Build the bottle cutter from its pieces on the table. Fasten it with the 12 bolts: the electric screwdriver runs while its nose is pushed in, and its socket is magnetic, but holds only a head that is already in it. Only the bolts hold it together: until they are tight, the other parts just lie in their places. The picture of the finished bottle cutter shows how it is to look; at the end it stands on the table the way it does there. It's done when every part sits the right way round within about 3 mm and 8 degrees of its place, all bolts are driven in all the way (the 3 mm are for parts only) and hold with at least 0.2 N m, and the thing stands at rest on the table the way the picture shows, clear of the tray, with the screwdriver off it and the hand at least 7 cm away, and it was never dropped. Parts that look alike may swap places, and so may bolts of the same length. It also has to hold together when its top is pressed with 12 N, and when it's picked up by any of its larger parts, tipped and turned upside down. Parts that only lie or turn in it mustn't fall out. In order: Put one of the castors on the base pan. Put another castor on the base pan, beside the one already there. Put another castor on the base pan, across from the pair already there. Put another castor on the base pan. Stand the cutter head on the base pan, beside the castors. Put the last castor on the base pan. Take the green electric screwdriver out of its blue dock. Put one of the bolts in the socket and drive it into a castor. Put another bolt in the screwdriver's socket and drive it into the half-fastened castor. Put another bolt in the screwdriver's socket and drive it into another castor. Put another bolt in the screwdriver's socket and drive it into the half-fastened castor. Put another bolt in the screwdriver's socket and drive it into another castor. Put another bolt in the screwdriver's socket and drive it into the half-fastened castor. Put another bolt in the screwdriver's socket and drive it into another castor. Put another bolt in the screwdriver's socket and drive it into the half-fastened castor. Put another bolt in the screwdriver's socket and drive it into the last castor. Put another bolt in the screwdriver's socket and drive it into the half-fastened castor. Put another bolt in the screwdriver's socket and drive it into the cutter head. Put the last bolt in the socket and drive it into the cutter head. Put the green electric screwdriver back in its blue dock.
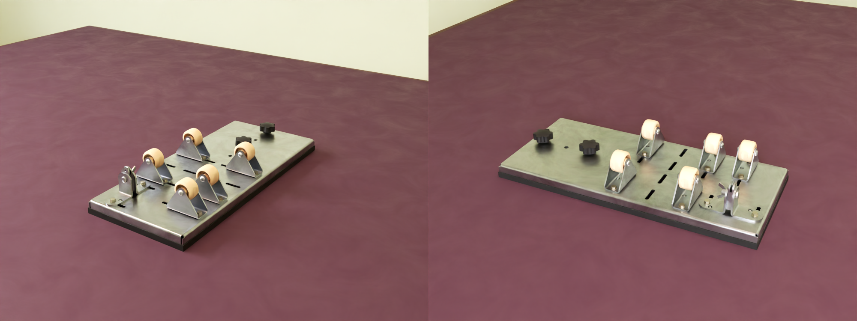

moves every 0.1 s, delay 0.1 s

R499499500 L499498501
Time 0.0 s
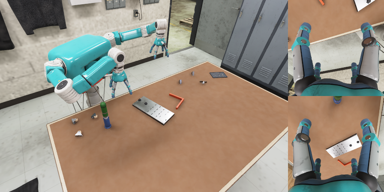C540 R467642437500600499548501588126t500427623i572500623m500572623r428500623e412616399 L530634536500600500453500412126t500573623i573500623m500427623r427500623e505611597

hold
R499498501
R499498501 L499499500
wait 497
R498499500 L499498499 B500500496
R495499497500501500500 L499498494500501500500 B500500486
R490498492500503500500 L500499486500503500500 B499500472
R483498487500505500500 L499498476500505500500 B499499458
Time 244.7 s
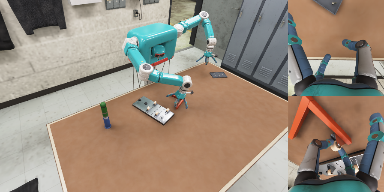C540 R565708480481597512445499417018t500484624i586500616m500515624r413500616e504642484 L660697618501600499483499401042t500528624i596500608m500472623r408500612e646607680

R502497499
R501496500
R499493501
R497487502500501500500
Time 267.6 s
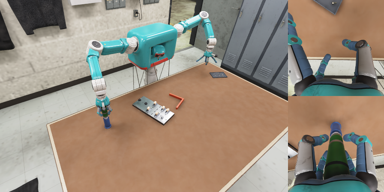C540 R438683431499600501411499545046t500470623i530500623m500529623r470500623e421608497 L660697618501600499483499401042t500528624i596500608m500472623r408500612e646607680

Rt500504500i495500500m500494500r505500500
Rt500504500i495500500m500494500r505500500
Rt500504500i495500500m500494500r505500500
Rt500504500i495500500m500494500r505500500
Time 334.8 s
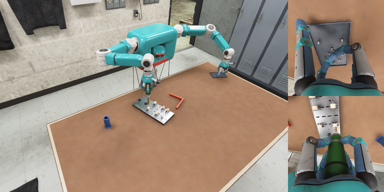C540 R509661463503600504400502505028t500479621i522500622m500519623r481500622e439614483 L692711591497600495567498426000t500506610i581500620m500495610r424500622e659628649

R535490521511519495500i457499463r541499464 L456492478489548501500
R541496526512520496500i457499463r541499464 L455492478488549500500
R542498527513520496500i457499463r541499464 L455492479487549499500e499498504
R542497527514519497500i457499463r541499464 L456492479485548498500
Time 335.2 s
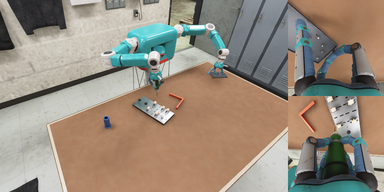C540 R525658472513597519406506533028t500479621i522500622m500519623r481500622e447616480 L673709581489598484503484401000t500506610i581500620m500495610r424500622e658627653

R541497527514519497500i457499463r541499464 L456492479484548496500
R542498527515519498500i457499463r541499464 L454493478483548494500
R542497526515519499500i457499463r541499464 L454492478482547493500
R541497525515518500500i457499463r541499464 L454493479481546492500e501505495
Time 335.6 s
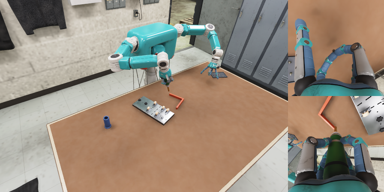C540 R543658484524591535419498559028t500479621i522500622m500519623r481500622e459620476 L653706571480594472437466430000t500506610i582500620m500495610r424500622e658628653

R541497526516517500500i457499463m500457462r541499464e528509497 L455492479480546490500
R540498525517517501500i457499463r541499464 L456491478479545488500
R540497526517517501500i457499463r541499464 L456491478477544487500
R539499526517516502500i457499463r541499464 L455494480477542486500
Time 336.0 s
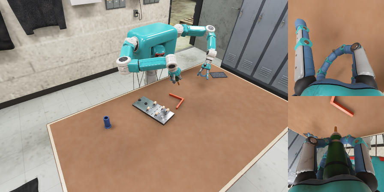C540 R562658495533581548437481576028t500479621i522500622m500519623r481500622e471624475 L634703561471588461405468498000t500506610i582500620m500495610r424500622e658630650

R540498525517515503500i457499463r541499464 L455492478477541485500
R535498522516512503500i457499463r541499464 L459493480478536485500
R528498518513509502500i457499463r541499464 L466494484481529487500
R519497513509507502500i457499463r541499464 L475495489486521490500
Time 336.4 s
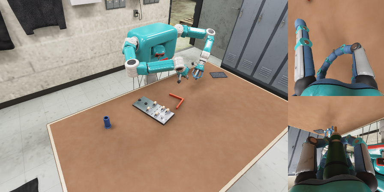C540 R578658505541570559455459579028t500479621i522500622m500519623r481500622e484629476 L615700552465580451417498556000t500506610i582500619m500495610r424500622e658636644

R512497509505505501500i457499463r541499464 L483496493491514494500
R507498505503503500500i457499463r541499464 L490498496494509496500
R504498503502501500500i457499463r541499464 L495498498497505498500
Ri457499463r541499464 L496499500498502499500
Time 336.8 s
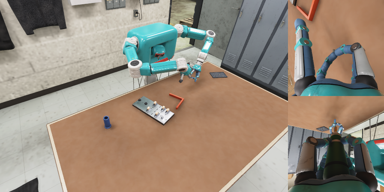C540 R584658508544565562460452579028t500479621i522500622m500519623r481500622e488631477 L609700549462577448431513571000t500506610i582500619m500495610r424500622e658639640

R500497502501500500500i457499463r541499464 L498499500
Ri457499463r541499464
Ri457499463r541499464
Ri457499463r541499464 L500498501
Ri457499463r541499464
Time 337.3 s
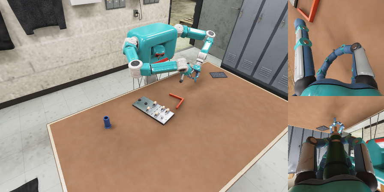C540 R584658509543565563461451578028t500479621i522500622m500519623r481500622e489632477 L609700549462576448431514571000t500506610i582500619m500495610r424500622e658639640

Ri457499463r541499464
Ri457499463r541499464
Ri457499463r541499464
Ri457499463r541499464
Ri457499463r541499464
Ri457499463r541499464
Ri457499463r541498464
Ri457499463r541498464
Ri457498463r541498464
Ri457498463r541498464
Ri457498463r541498464 L499498500
R499498500498499498500i457498463r541498464 L496493493
R499498500497497497500i457498463r541498464 L493486486
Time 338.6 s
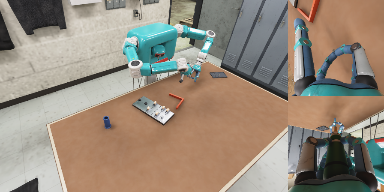C540 R584658509544565562460452578028t500479621i522500622m500519623r481500622e489632477 L608699548462576448431514571000t500506610i583500619m500495610r424500622e658639640

R499498500497495495500i457498463r541498464 L491481480
R499497501497495495500i457498463r541498464 L490479478
R499497501497496495500i457498463r541498464 L489479478
R499497501497496496500i457498463r541498464 L490480480
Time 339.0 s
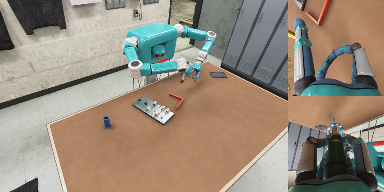C540 R584658509544565562452458577028t500479621i522500622m500519623r481500622e489632477 L605692539462576448431514571000t500506610i583500619m500495610r424500622e657638632

Ri457498463r541498464 L492486485
R499498501499499499500i457498463r541498464 L495490490
R499497501499499499500i457498463r541498464 L497493495
R499497501499499499500i457498463r541498464 L497495498
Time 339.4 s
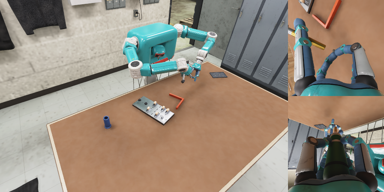C540 R584658509544565562448462577028t500479621i522500622m500519623r481500622e489633477 L602687533462576448431514571000t500506610i583500619m500495610r424500622e656637624

Ri457498463r541498464
Ri457498463r541498464
Ri457498463r541498464
Ri457498463r541498464
Ri457498463r541498464
Ri457498462r541498464
Ri457498462r541498464
Ri457498462r541498464
Ri457498463r541498464
Ri457498462r541498464
Ri457498462r541498464
Ri457498462r541498464
Ri457498462r541498464
Ri457498462r541498464
Ri457498462r541498464 Lm500508493
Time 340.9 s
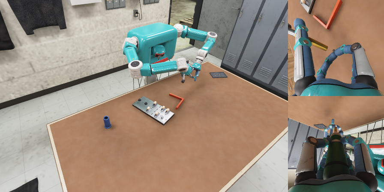C540 R584658509544565562448462577028t500479621i522500622m500519623r481500622e489633477 L602686533462576448431514571000t500506610i583500619m500495610r424500622e656636624

Ri457498462r541498464
Ri457498462r541498464
Ri457498462r541498464
Ri457498462r541498464
Ri457498462r541498464
Ri457498462r541498464
Ri457498462r541498464
Ri457498462r541498464
Ri457498462r541498464
Ri457498462r541498464
Ri457498462r541498464
Ri457498462r541498464 L499497499
Ri457498462r541498464 L498494497
Ri457498462r541498464 L498492497
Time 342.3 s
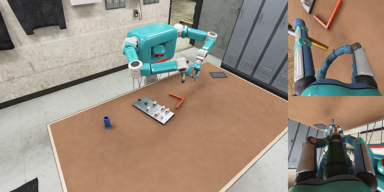C540 R584658509544565562448462577028t500479621i522500622m500519623r481500622e489633477 L601686532462576448431514571000t500506610i583500619m500495610r424500622e656636623

Ri457498462r541498464 L498493498
Ri457498462r541498464 L498495500
Ri457498462r541498464 L498497500
Ri457498462r541498464 L499497500
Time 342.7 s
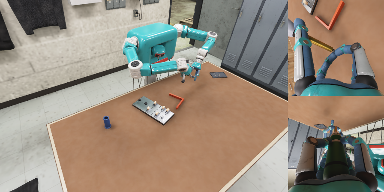C540 R584658509544565562448462577028t500479621i522500622m500519623r481500622e489633477 L601684531462576448431514571000t500506610i583500619m500495610r424500622e656635622

Ri457498462r541498464 L499497500
Ri457498462r541498464 L499498500
Ri457498462r541498464 L499498500
Ri457498462r541498464 L500498500
Ri457498462r541498464 L500498500
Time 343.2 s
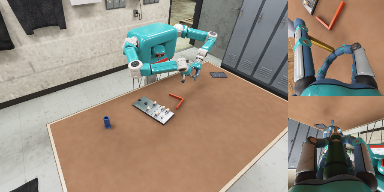C540 R584658509544565562448462576028t500479621i522500622m500519623r481500622e489633477 L601683531462576448431514571000t500506610i583500619m500495610r424500622e656635622

Ri457498462r541498464
Ri457498462r541498464
Ri457498462r541498464
Ri457498462r541498464
Ri457498462r541498464
Ri457498462r541498464
Ri457498462r541498464
Ri457498462r541498464
Ri457498462r541498464
Ri457498462r541498464
Ri457498462r541498464
Ri457498462r541498464
Ri457498462r541498464
Ri457498462r541498464
Ri457498462r541498464
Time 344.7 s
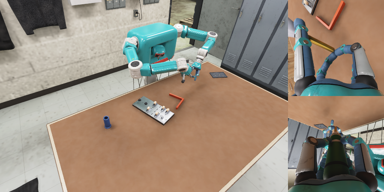C540 R584658509544565562448463577028t500479621i522500622m500519623r481500622e489633477 L601683530462576448431514571000t500506610i583500619m500495610r424500622e656635621

Ri457498462r541498464
Ri457498462r541498464
Ri457498462r541498464
Ri457498462r541498464
Ri457498462r541498464
Ri457498462r541498464
Ri457498462r541498464
Ri457498462r541498464
Ri457498462r541498464
Ri457498462r541498464
Ri457498462r541498464
Ri457498462r541498464
Ri457498462r541498464
Ri457498462r541498464
Ri457498462r541498464
Ri457498462r541498464
Ri457498462r541498464
Ri457498462r541498464
Ri457498462r541498464
Ri457498462r541498464
Ri457498462r541498464
Ri457498462m500458463r541498464
Ri457498462r541498464
Ri457498462r541498464
Ri457498462r541498464
Ri457498462r541498464
Ri457498462r541498464
Ri457498462r541498464
Ri457498462r541497464
Ri457498462r541497464
Ri457498462r541497464 L499497500501499500500
Ri457498462r541497464 L498497500502498501500
Ri457498462r541497464 L498497499501497502500
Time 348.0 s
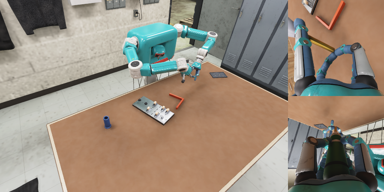C540 R584658509544565562448463577028t500479621i522500622m500519623r481500622e489633477 L601683530462577449431513571000t500506610i583500619m500495610r424500622e656635621

Ri457498462r541497464 L499498499501497502500
Ri457498462r541497464 Lm500509493
Ri457498462r541497464 L500498500500500500500t500497497i499500500m500507495
Ri457498462r541497464 L500498500498504497500t500499499i501500500m500502498
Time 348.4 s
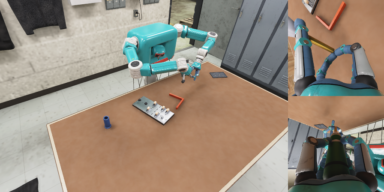C540 R584658508544565562448462577028t500479621i522500622m500519623r481500622e489633477 L600683530462577448429512570000t500505610i582500619m500494611r424500622e656635621

Ri457498462r541497464 L500498500497506495500t500501500m500499500
Ri457498462r541497464 L500498500497505496500t500502500m500497500
R498497500i457498461r541497464 L500499501498503498500t500504500m500496500
R496494498i457498461r541497464 L503504506500501500500i500500501m500495500
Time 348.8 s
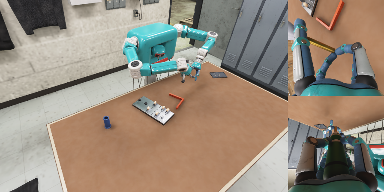C540 R584658509544565562448463577028t500479621i522500622m500519623r481500622e489632477 L601683530462577448435518574001t500508611i582500619m500493610r424500622e656635621

R495491495i457498462r541497464 L505509512501499501500t500503499i501500500r499500499
R494490493i457498462r541497464 L505512517t500502500i505500497r492500496
R492491493499499499500i457498461r541497464 L506515521i506500496m500499501r488500494
R488494492495497499500i457498461r541497464 L508519527501497502500i506500496m500499501r488500493
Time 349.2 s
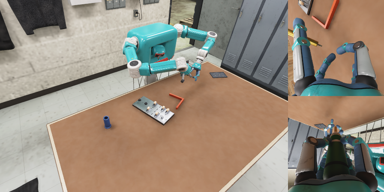C540 R582656506544565562448463577028t500479621i522500622m500519623r481500622e487631477 L603688535462577448435517574009t500511610i585500618m500489610r421500620e657636625

R483497490492494499500i457498461r541497464 L511522532504494503500i505500496r488500491
R475499487488491498500i457498461r541497464 L517520533509488506500i504500496r492500493e503499530
R468501484484489497500i457498462r541497464 L523516532514480509500r491500493
R464502483482487498500i457498461r541497464 L530511529518472511500i505500496
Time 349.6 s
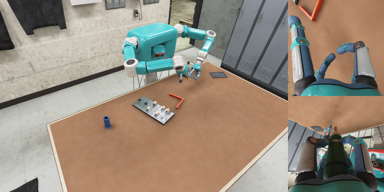C540 R573656501539573556439475575028t500479621i522500622m500519623r481500622e482629476 L609697548463579451424506565009t500511611i588500615m500489611r410500614e658638637

R463502483482485499500i457498461r541497464 L535508527522466513500i504500497
R464502482483484499500i457498461r541497464 L538506526523462513500i505500496
R463503480483484500500i457498461r541497464 L538505525523460512500
R463502481483484501500i457498461r541497464 L538505525522459510500i503500497e500486512
